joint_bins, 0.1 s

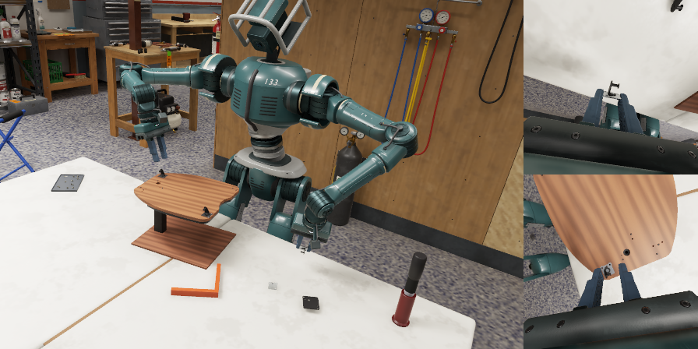R joints 83 59 -84 117 -82 78 -31, 394 -179 262, -4 30 -95, 100 -3 -5, 26. L joints 82 73 -118 105 -79 64 43, 303 339 86, -29 -24 -93, 34 -93 13, 24. Torso joints 458. Base. Camera 1336 731 808, -80 -44 -41, -52 85 10

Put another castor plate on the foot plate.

129 122 129 121 130 127 149 60 132 128 133 139 118 122 132 30 128 128 128 128
